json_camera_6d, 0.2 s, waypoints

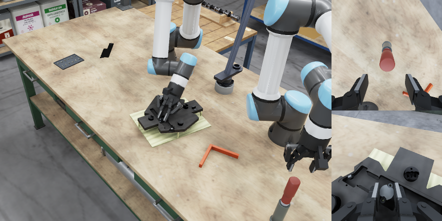R -8 20 1516, -41 91 0, -84 -37 40, 23. L 413 168 1012, -4 77 64, -100 -6 0, 61. Camera 1063, 4 -77 -64
{"right": {"position": [-0.008, 0.020, 1.516], "rotation": [-0.361, -0.167, -0.917, -0.837, -0.375, 0.398], "gripper": 0.023}, "left": {"position": [0.413, 0.168, 1.012], "rotation": [-0.040, 0.638, -0.769, -0.998, -0.059, 0.002], "gripper": 0.061}}

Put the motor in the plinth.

{"right": {"position": [-0.008, 0.020, 1.517], "rotation": [-0.367, -0.166, -0.915, -0.837, -0.369, 0.403], "gripper": 0.038}, "left": {"position": [0.413, 0.168, 1.012], "rotation": [-0.039, 0.638, -0.769, -0.998, -0.059, 0.002], "gripper": 0.061}}
